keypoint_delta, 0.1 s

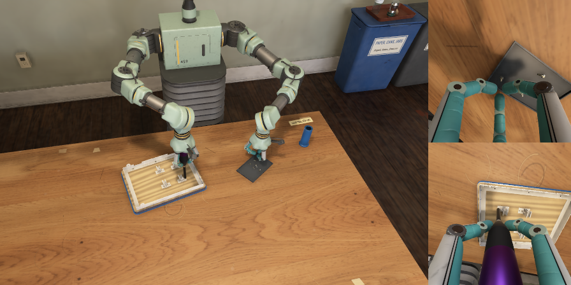R -108 1027 857, -2 100 -1, -100 -2 -1, 24, tips 0 -22 144, 17 9 144, -17 9 144. L 216 1137 992, -2 99 11, 35 11 -93, 11, tips 0 14 133, 12 -7 133, -12 -7 132. Base. Camera 1165, 1 73 68, 100 -2 0

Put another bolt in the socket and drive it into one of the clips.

R500500500486499500515500500t502525485i469478473m522488486 L500500500502500496499499505t500499500i500500500m500500500 B500500500
